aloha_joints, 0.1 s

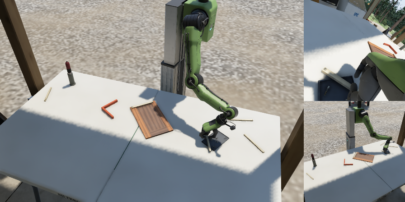R joints 16 29 62 -108 132, 361 -484 29, -2 -2 -100, -84 -54 2, 7, tips 17 31 106, 18 62 108, 6 43 74, -10 40 66. Torso joints 786. Base. Camera 620 -1521 1197, -40 65 -65, 85 52 -1
[0.275, 0.505, 1.082, -1.877, 2.308, 0.07, 0.017, 0.031, 0.106, 0.018, 0.062, 0.108, 0.006, 0.043, 0.074, -0.010, 0.040, 0.066, 0.786, 0.000, 0.000, 0.000]

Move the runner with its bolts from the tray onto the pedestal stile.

[0.292, 0.493, 1.028, -1.829, 2.311, 0.07, 0.017, 0.031, 0.106, 0.018, 0.062, 0.108, 0.006, 0.044, 0.073, -0.010, 0.040, 0.066, 0.786, 0.000, 0.000, 0.000]
